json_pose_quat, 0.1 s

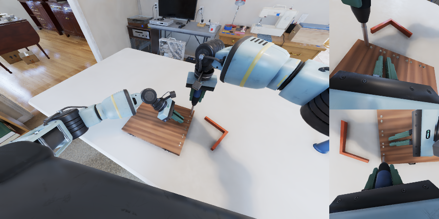R 598 -32 904, 0 0 -100, 0 100 0, 32. L 538 17 798, 0 -79 -61, -100 0 0, 9. Base. Head 14 50. Camera 201 19 1268, 62 16 -77, 24 -97 0
{"right": {"position": [0.598, -0.032, 0.904], "rotation": [0.001, -0.001, -1.000, -0.001], "gripper": 0.032}, "left": {"position": [0.538, 0.017, 0.798], "rotation": [0.310, 0.636, -0.635, 0.311], "gripper": 0.009}, "base": [0.000, 0.000, 0.000], "head": [0.247, 0.874]}

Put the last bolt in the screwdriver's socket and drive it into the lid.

{"right": {"position": [0.598, -0.031, 0.896], "rotation": [0.000, -0.001, -1.000, -0.002], "gripper": 0.000}, "left": {"position": [0.538, 0.017, 0.793], "gripper": 0.010}, "head": [0.249, 0.874]}
